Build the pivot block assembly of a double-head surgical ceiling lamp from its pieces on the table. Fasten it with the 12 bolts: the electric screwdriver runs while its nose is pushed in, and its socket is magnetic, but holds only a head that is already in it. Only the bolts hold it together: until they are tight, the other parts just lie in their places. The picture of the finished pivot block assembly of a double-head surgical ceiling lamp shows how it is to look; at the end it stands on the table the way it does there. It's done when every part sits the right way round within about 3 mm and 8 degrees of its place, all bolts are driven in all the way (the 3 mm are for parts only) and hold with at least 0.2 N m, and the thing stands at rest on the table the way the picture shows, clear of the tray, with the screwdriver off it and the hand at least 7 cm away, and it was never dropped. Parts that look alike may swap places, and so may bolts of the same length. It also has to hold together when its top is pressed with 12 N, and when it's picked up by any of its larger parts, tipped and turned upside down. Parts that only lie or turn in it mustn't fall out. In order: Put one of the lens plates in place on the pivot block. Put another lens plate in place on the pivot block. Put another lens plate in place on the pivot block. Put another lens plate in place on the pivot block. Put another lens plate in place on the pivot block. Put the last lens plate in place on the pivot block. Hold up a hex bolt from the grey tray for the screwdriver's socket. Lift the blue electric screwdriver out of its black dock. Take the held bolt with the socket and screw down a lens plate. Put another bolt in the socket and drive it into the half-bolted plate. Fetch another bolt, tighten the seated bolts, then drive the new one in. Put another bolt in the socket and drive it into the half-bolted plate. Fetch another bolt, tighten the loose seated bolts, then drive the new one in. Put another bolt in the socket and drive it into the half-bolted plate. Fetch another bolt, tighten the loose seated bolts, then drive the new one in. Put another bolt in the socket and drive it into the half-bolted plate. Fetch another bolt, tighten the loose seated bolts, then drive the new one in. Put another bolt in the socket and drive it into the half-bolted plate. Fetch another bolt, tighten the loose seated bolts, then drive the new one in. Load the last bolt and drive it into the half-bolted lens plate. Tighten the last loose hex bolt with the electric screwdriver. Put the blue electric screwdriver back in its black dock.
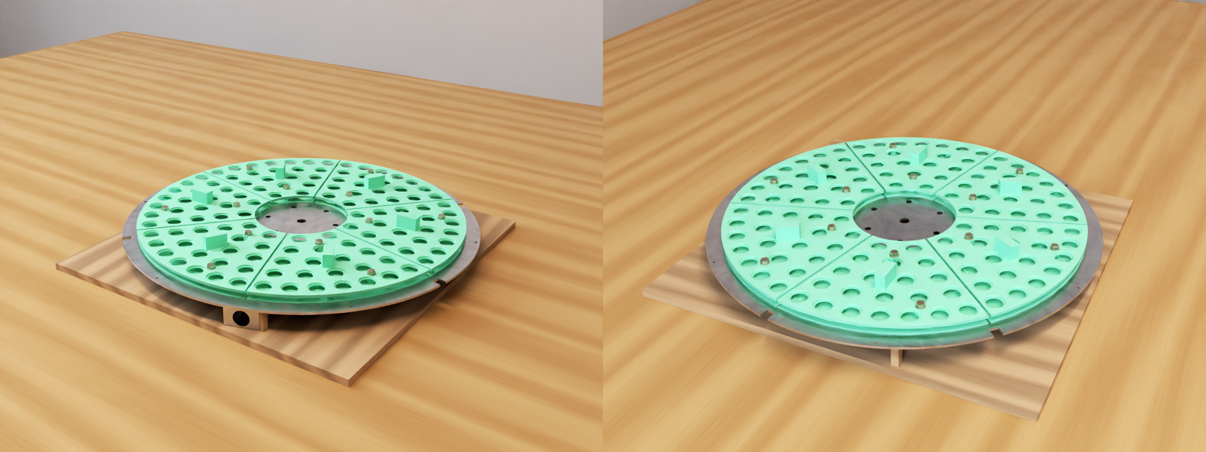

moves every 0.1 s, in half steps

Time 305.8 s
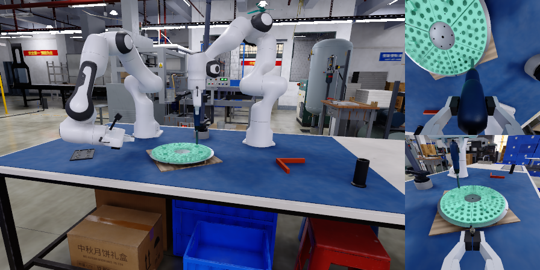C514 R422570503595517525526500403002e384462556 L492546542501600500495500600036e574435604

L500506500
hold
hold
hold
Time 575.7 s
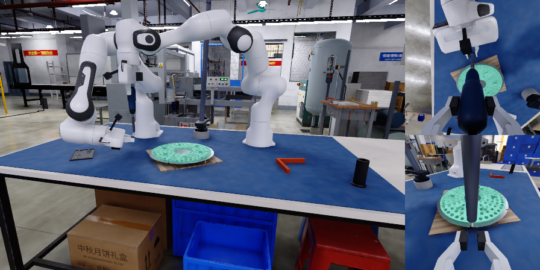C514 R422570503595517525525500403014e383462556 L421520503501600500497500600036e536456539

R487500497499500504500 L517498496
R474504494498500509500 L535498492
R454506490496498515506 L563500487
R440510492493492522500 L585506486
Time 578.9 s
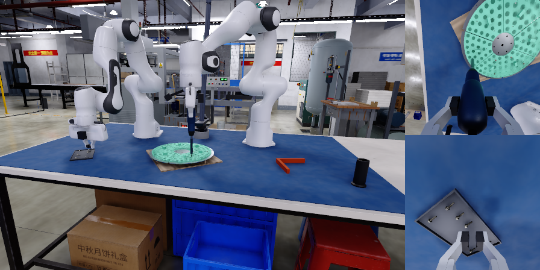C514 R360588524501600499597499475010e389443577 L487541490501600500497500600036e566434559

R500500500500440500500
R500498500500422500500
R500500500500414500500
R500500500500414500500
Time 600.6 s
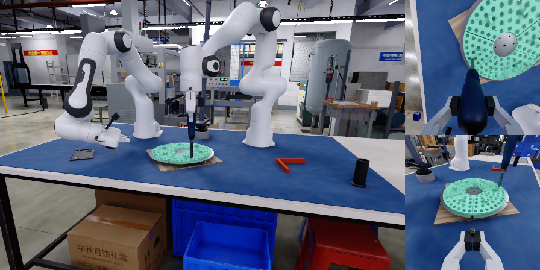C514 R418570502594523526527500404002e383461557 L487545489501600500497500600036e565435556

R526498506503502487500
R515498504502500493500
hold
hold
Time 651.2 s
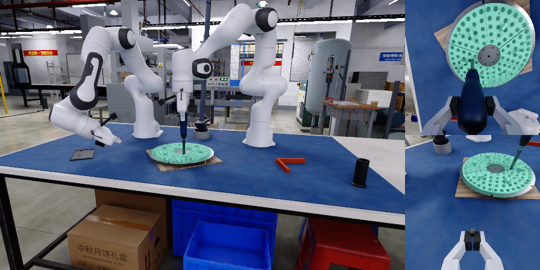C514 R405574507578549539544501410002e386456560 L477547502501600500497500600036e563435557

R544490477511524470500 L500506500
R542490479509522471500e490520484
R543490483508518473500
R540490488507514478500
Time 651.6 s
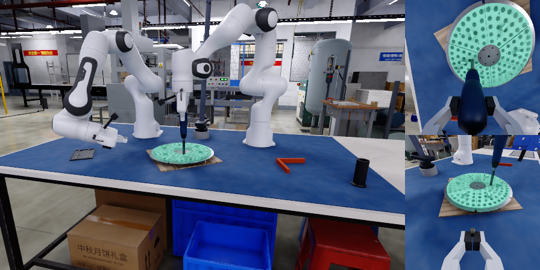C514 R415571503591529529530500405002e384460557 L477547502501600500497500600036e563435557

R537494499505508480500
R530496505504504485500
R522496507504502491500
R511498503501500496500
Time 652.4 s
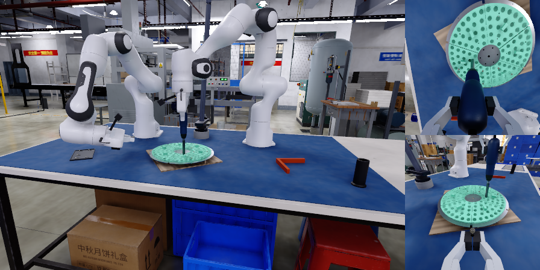C514 R422570503595517526526500404002e383463556 L477547502501600500497500600036e563435557

R500500500
hold
hold
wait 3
L500502502
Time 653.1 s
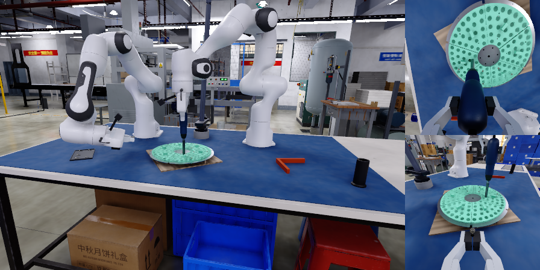C514 R422570503595517526526500403002e383462556 L477547502501600500497500600036e563435557

L500496502
L500488502
L502480500
L504470493
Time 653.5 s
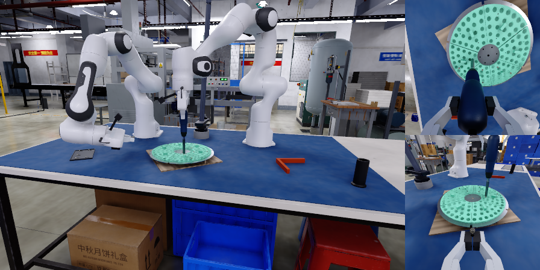C514 R422570503595517525526500403002e383462556 L478544502501600500498500600036e564434559

L515476478
L526488465
L532496455
L532496455
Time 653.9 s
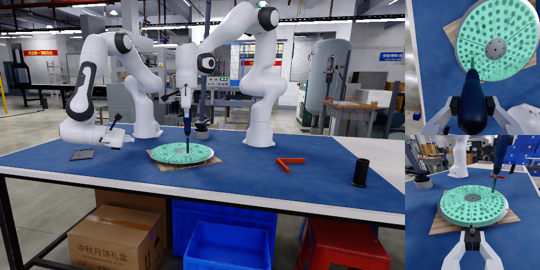C514 R422570503595517525526500403002e383462556 L482542496501600500498500600036e565434560

L530498462
L520502472
L511506485
L503508497
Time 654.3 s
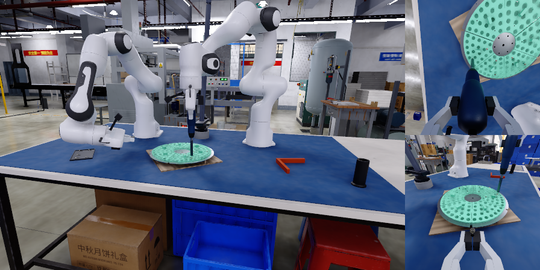C514 R422570503595517526526500403002e383462556 L487543489501600500497500600036e566434558

hold
hold
hold
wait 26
L500500498
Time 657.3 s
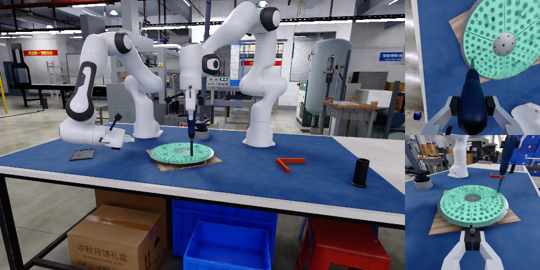C514 R422570503595517526526500403002e383462556 L487543490501600500497500600036e566434557

L500506498
L500510500
L500508502
L500506500
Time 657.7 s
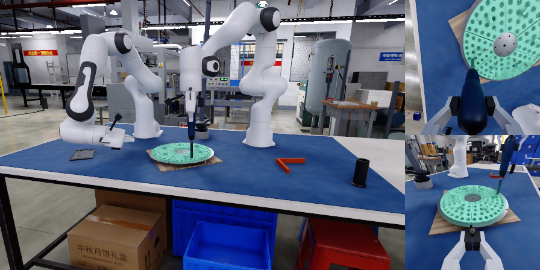C514 R422570503595517526526500403002e383462556 L487545490501600500497500600036e565435556

L500504500
L500506500
hold
L500504500
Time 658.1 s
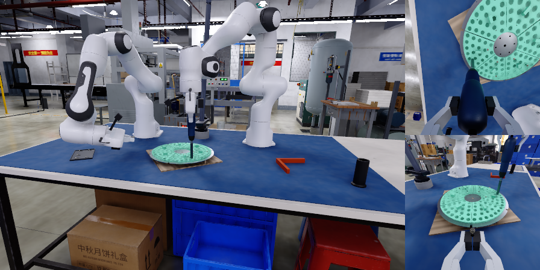C514 R422570503595517526526500403002e383462556 L487546489501600500497500600036e565435555

L500506502
L500508502
hold
L500508500
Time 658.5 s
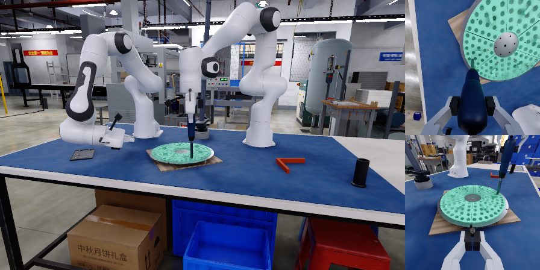C514 R422570503595517526526500403002e383462556 L487546490501600500497500600036e565435555

hold
hold
hold
hold
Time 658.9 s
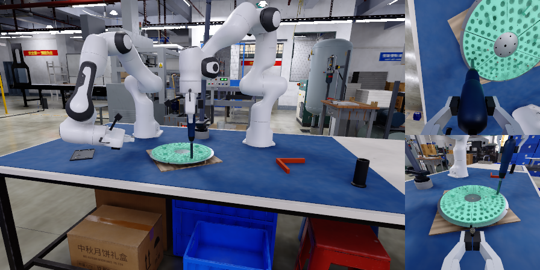C514 R422570503595517526526500403002e383462556 L487547490501600500497500600036e565435555

hold
hold
hold
L500508502
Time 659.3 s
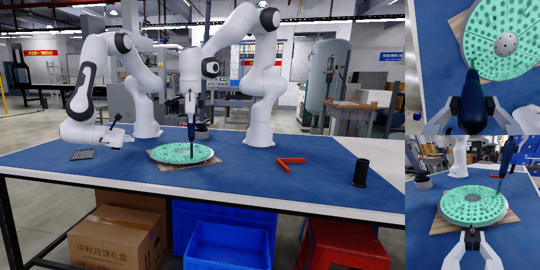C514 R422570503595517525526500403002e383462556 L487547489501600500497500600036e565435555

hold
hold
hold
hold
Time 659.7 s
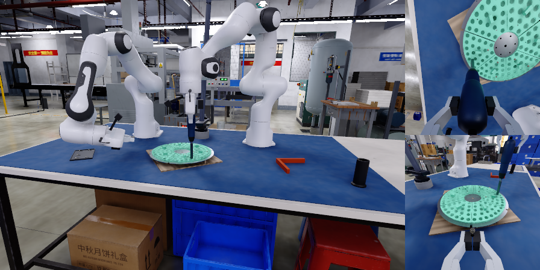C514 R422570503595517525526500403002e383462556 L487547490501600499497501600036e565435555

hold
hold
hold
hold
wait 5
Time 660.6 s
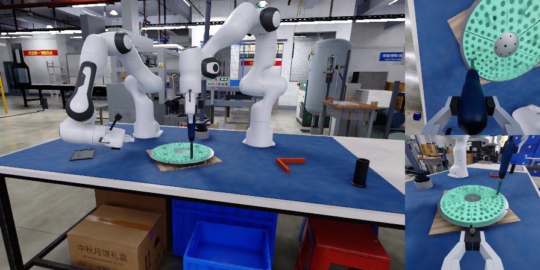C514 R422570503595517525526500403002e383462556 L487547490501600500497500600036e565435555

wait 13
L500500500
L500492502
L500478502
L498466500
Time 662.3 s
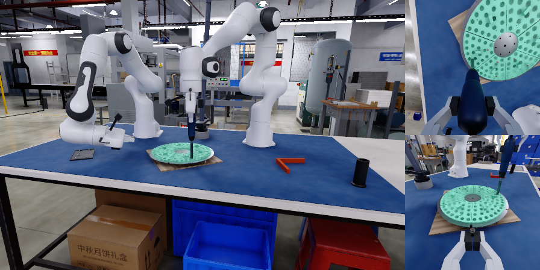C514 R422570503595517526526500403002e383462556 L487545490501600499497501600036e565435557

L482452502
L463448507
L437448513
L423450515
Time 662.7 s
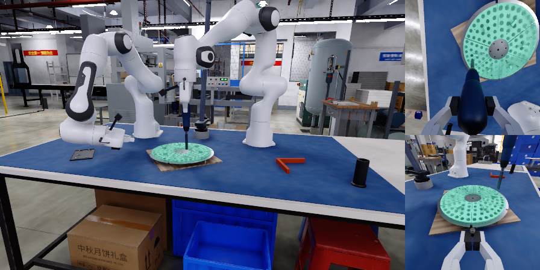C514 R422570503595517526526500403002e383462556 L481536491501600500497500600036e565434559

L415454516
L414454517
L412458517
L410460518
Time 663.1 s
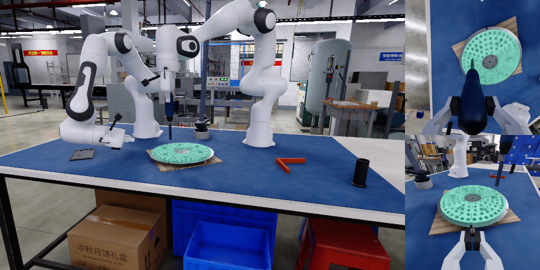C514 R422570503595517525526500403002e383462556 L461525495501600500497500600036e560437552

L408466518499502502500
L408472518
L408478518500500502500
L409484516
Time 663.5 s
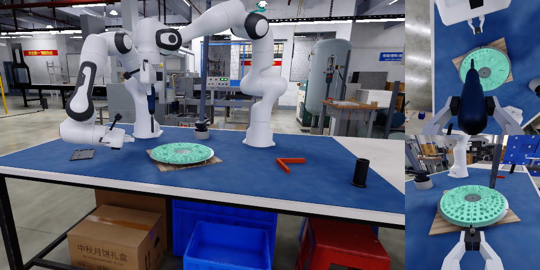C514 R422570503595517525526500403002e383462556 L441519499501600499497501600036e550444544

L419488515
L433492514
L447498511
L458504506
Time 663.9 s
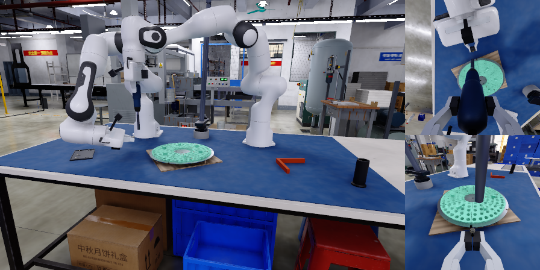C514 R422570503595517525526500403002e383462556 L426518503501600500497500600036e540452540

L470506503
L480502503
L490500502
hold
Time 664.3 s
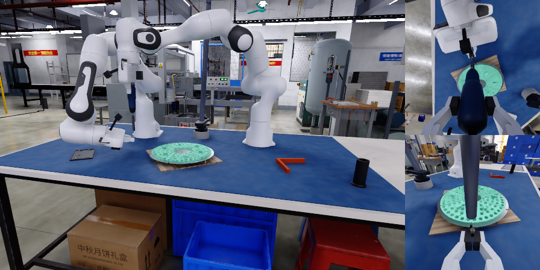C514 R422570503595517526526500403002e383462556 L421519503500600499497501600036e536456539

hold
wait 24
L500500500
L500504500
L500510500
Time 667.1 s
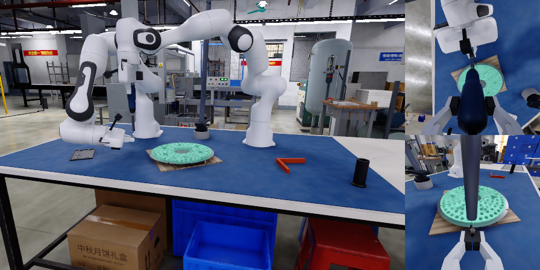C514 R422570503595517526526500403002e383462556 L421520503500600499497501600036e536456539

L500512498
L500512498
L500510500
L500510500
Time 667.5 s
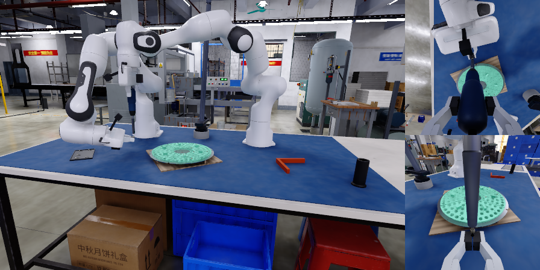C514 R422570503595517526526500403002e383462556 L421522503500600499497501600036e536456538

L500508500
R500498500 L502508500
L500506500
L500504500
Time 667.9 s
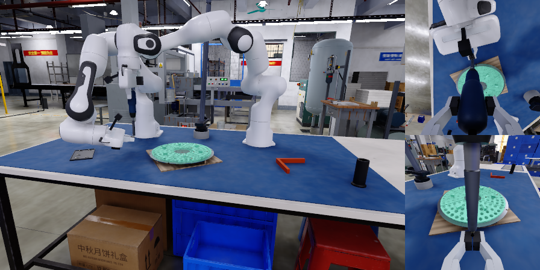C514 R422570503595517525526500403002e383462556 L421525503500600499497501600036e536457538

L500504500
L500504500
L500506500
L500508500
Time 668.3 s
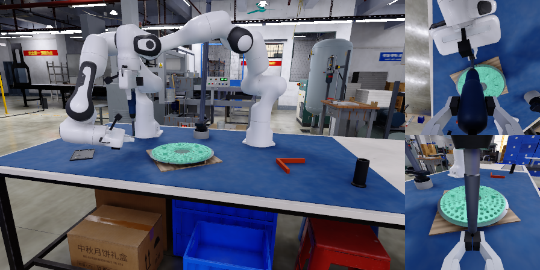C514 R422570503595517525526500403002e383462556 L421525503500600499497501600036e536457538

L500508500
L502510500
L502510500
L502512500
